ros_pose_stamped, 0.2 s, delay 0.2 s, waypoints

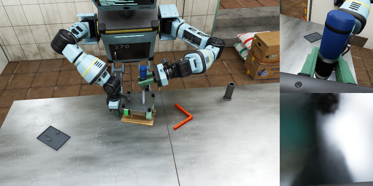R 517 -95 12, 1 5 -100, 99 -17 0, 3. L 558 37 270, 3 -97 -25, -100 -3 0, 31. Base. Camera 1383 -7 948, -74 3 -67, 7 100 -3
right_pose: {position: {x: 0.5168, y: -0.0946, z: 0.0125}, orientation: {x: -0.764, y: -0.644, z: -0.020, w: 0.016}}
right_gripper: {position: 0.0027}
left_pose: {position: {x: 0.5581, y: 0.0370, z: 0.2702}, orientation: {x: 0.566, y: -0.551, z: 0.441, w: 0.426}}
left_gripper: {position: 0.0310}
base: {forward: 0.0000, left: 0.0000, turn_left: 0.000}

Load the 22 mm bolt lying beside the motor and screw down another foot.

right_pose: {position: {x: 0.5160, y: -0.0983, z: 0.0165}, orientation: {x: -0.769, y: -0.638, z: -0.022, w: 0.018}}
right_gripper: {position: 0.0000}
left_pose: {position: {x: 0.5581, y: 0.0369, z: 0.2693}, orientation: {x: 0.567, y: -0.551, z: 0.439, w: 0.427}}
left_gripper: {position: 0.0004}
base: {forward: 0.0000, left: 0.0003, turn_left: 0.000}
